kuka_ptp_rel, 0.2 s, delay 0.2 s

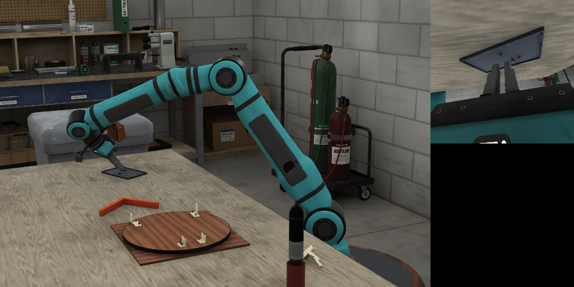R joints 32 28 85 -27 97 139, 636 -484 38, -62 -15 -77, 23 -97 0, 10. Camera 1220 1724 644, -39 -89 -23, -91 41 -2

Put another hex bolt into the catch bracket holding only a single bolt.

PTP_REL {A1 0.01, A2 0.03, A3 -0.07, A4 -0.01, A5 0.03, A6 -0.03}
